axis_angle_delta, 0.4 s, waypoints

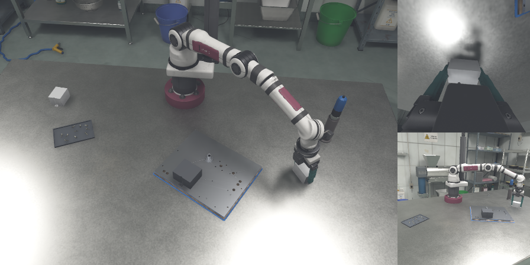R 361 460 22, -9 16 -98, -86 -51 0, 66. Camera 1034 167 965, -65 -7 -76, -10 99 0

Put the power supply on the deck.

position: 5.4 -10.8 3.8; rotation: 0.02 0.00 -1.00 24.5; gripper: 5.6
